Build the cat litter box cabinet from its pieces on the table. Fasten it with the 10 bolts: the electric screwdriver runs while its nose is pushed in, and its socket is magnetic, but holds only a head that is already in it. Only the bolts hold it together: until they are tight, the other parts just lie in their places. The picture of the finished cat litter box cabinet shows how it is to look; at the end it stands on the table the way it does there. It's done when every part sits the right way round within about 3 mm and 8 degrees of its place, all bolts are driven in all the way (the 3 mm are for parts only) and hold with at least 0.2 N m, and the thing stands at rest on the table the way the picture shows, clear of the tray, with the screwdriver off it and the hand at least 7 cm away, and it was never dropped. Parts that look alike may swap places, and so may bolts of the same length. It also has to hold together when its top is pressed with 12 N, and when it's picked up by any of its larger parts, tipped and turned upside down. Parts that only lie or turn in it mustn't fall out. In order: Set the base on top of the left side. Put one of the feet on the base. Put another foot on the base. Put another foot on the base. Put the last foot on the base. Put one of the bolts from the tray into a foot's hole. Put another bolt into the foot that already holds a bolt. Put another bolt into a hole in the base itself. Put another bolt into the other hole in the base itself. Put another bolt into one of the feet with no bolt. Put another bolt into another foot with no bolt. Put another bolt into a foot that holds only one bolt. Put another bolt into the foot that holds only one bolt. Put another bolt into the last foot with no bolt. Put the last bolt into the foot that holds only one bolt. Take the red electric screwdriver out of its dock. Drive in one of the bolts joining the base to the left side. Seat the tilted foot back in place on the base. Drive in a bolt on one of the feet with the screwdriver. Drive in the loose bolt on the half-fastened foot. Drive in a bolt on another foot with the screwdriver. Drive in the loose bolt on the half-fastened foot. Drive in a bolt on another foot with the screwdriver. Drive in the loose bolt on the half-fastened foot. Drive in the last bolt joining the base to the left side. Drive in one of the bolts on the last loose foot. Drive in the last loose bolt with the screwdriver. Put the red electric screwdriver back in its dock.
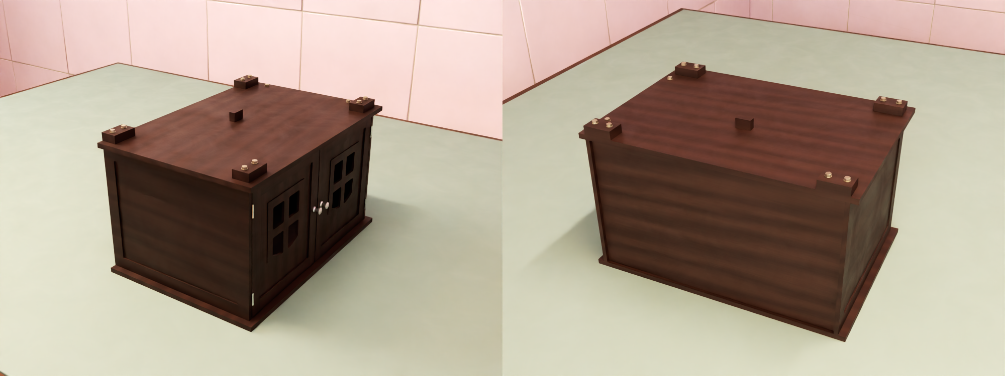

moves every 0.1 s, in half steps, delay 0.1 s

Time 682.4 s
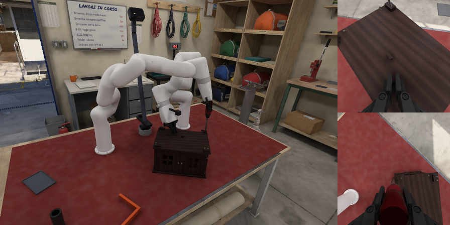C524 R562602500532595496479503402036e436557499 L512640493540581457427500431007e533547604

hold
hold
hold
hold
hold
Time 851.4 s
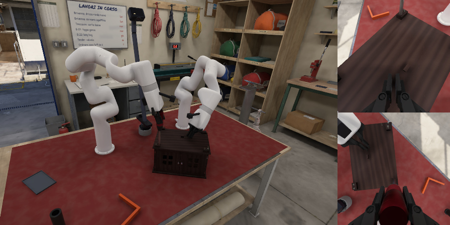C524 R491604460532594493479500402036e381550520 L535639482450580466445501583007e570555601

hold
hold
hold
hold
hold
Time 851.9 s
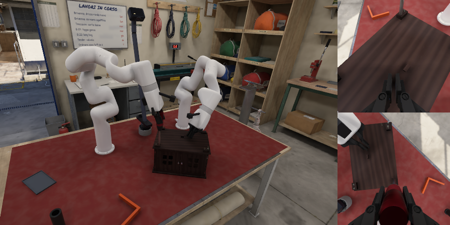C524 R491604460532594493479500402036e381550520 L535639482450580466445501583007e570555601

hold
hold
hold
hold
hold
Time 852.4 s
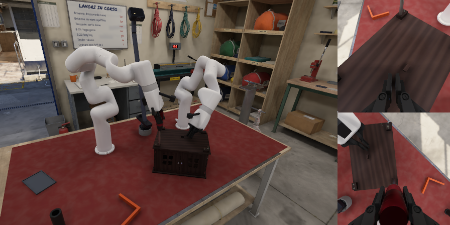C524 R491604460532594493479500402036e381550520 L535639482450580466445501583007e570555601

hold
hold
hold
hold
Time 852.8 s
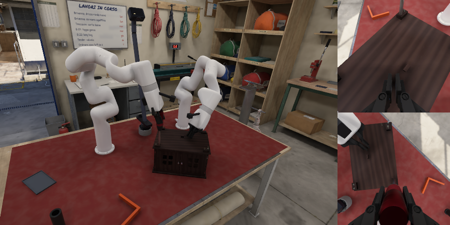C524 R491604460532594493479500402036e381550520 L535639482450580466445501583007e570555601

R497504501 L500502500
R496494502 L500506500
R496494502 L500508500
R497498501 L500508500
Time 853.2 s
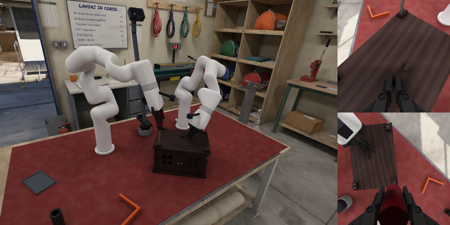C524 R491603460533594493479500402036e380551520 L535640482450580466445501583007e571555601

L499510502
L497512501
R497490501
R497478501
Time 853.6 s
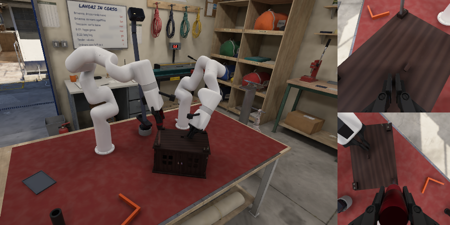C524 R491603460533594493479500402036e380551520 L535640482450580466445500583007e571555601

R497466501
R503458499
R518474498
R538486497
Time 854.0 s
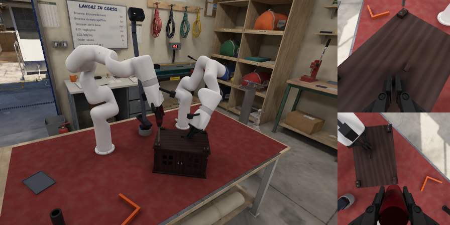C524 R492596460531595493479500402036e382550519 L535640482450580466445500583007e571555601

R559500494 L499506502
R578498491 L499498502
R596500489 L499490502
R602504491 L499484502
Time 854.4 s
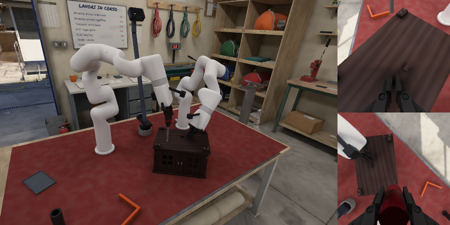C524 R507597458531595494479500402036e394547511 L535639482450580467445500583007e570555601

R603504489 L498480499501494498500
R600500490 L494480501504488498500
R599498489 L487480501508476496500
R606498489 L484482502513462494500
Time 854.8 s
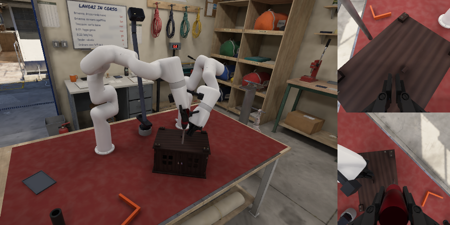C524 R526597456531595494479500402036e407547503 L534635483453581465440500580007e569555603

R601502488 L473488501516448491500
R594500488 L471498505517434489500
R569500490 L468504505514432490500
R547498495 L471504505511432491500
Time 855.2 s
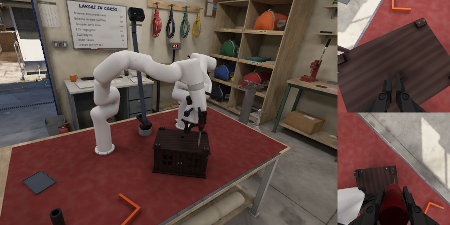C524 R547598453530595494479500402036e428555492 L528633483477588459411497545007e553550607

R526496498 L472500503507430493500
L471500505503430492500
L471500505497432493500
L468498505493432493500
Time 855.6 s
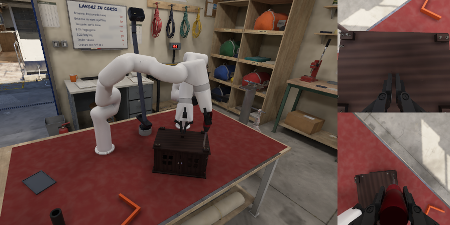C524 R550598453531595493479500402036e431556491 L522634484502590456400501497007e542548608

R500498500 L472496503490430493500e466498490
R500498500 L469498503487432494500
L471500505486434493500
L471502505483440493500
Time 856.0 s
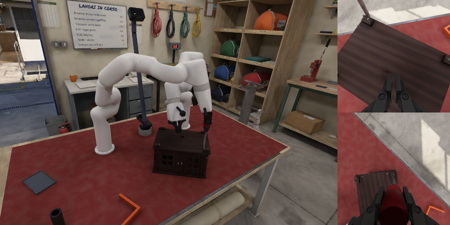C524 R550598453531595493479500402036e431556491 L517634485527585456413503451007e535547605

L478508505484454495500
L486514503489470495500
L494516501495484497500
L493516500498494499500
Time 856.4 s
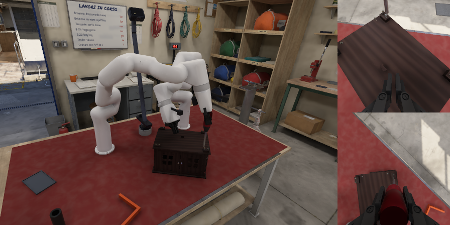C524 R550598453531595493479500402036e431556491 L513636486540581457427500432007e532547599

L500514500
L502512501
hold
hold
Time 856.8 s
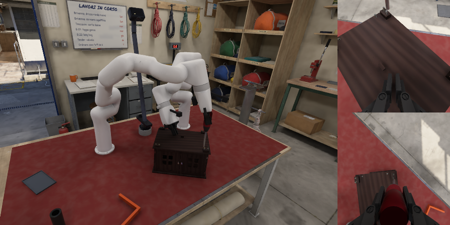C524 R550598453531595493479500402036e431556491 L513639486541581457428500431007e532547598

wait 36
R503500502
R506502502
R508504503
R507504500
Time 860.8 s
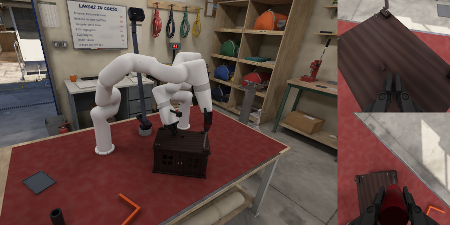C524 R551599453531595493479500402036e432556490 L513638486541581457428500431007e532547598

R504504501
R503504499
R500502500
R498502499
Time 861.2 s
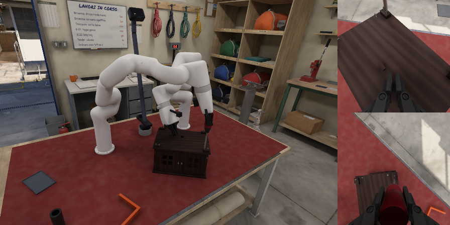C524 R552600454531595493479500402036e432557490 L513638486541581457428500431007e532547598

hold
hold
hold
hold
